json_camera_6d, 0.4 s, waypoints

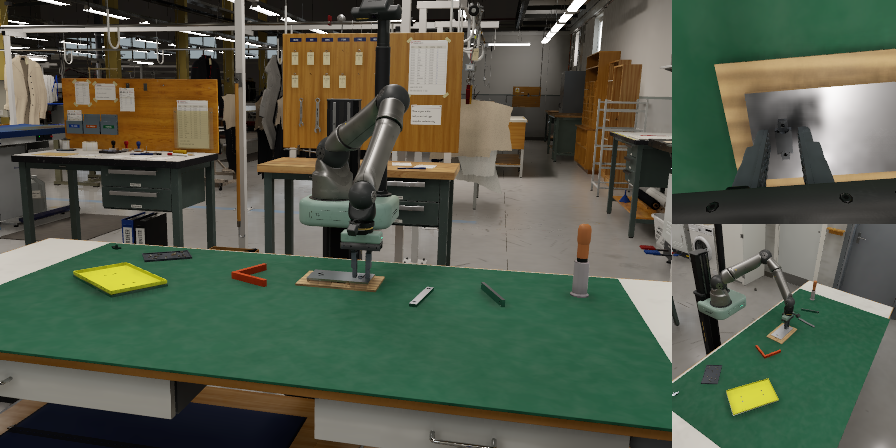R 71 140 1872, 0 98 21, -97 -5 24, 25. Base. Camera 532, 1 -98 -20
{"arm": {"position": [0.071, 0.140, 1.872], "rotation": [-0.243, 0.203, -0.949, -0.970, -0.055, 0.236], "gripper": 0.025}, "base": [0.000, 0.000, 0.000]}

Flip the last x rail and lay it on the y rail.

{"arm": {"position": [0.072, 0.101, 1.864], "rotation": [-0.242, 0.203, -0.949, -0.970, -0.055, 0.236], "gripper": 0.025}, "base": [0.000, 0.000, 0.000]}
